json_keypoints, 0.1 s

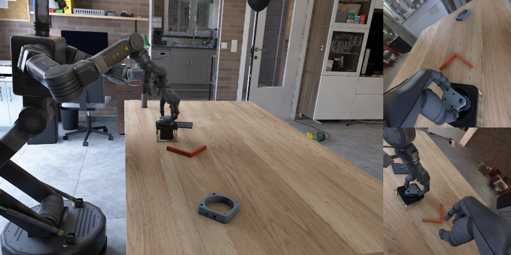R 490 -284 272, 0 0 -100, 94 34 0, 11, tips 15 29 125, 15 66 125, 6 43 74, -10 40 66, -22 39 59. L 574 -103 115, -2 0 -100, -58 81 1, 53, tips 15 -12 124, 24 -81 126, 6 -78 125, -10 -43 56, -22 -42 51. Base. Camera 368 -1547 536, 21 93 -31, 98 -20 5
{"right": {"points": [489.9, -284.3, 392.3, 475.5, -289.3, 272.3, 504.5, -278.7, 272.3], "thumb": [15.2, 28.6, 124.7], "index": [15.4, 65.8, 125.5], "middle": [6.4, 43.3, 74.3], "ring": [-10.4, 40.5, 66.1], "little": [-21.6, 39.0, 59.5]}, "left": {"points": [576.3, -103.2, 235.1, 552.5, -73.5, 115.6, 594.9, -132.8, 114.6], "thumb": [15.2, -11.6, 124.4], "index": [24.1, -80.8, 125.7], "middle": [6.5, -78.2, 125.4], "ring": [-10.1, -43.3, 55.8], "little": [-21.8, -42.0, 50.5]}, "base": [0.0, 0.0, 0.000]}

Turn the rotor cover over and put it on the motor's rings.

{"right": {"points": [489.8, -284.5, 392.3, 475.3, -289.5, 272.3, 504.6, -278.8, 272.3], "thumb": [15.3, 28.6, 124.7], "index": [15.3, 65.5, 125.4], "middle": [6.4, 43.4, 74.5], "ring": [-10.5, 40.2, 65.9], "little": [-21.0, 38.9, 59.4]}, "left": {"points": [577.0, -101.1, 233.4, 557.0, -78.1, 113.7, 590.8, -125.3, 113.1], "thumb": [15.1, -20.8, 124.2], "index": [23.4, -75.9, 125.2], "middle": [7.0, -74.1, 124.8], "ring": [-10.2, -43.5, 55.7], "little": [-21.5, -41.8, 50.7]}, "base": [0.1, -0.1, 0.000]}
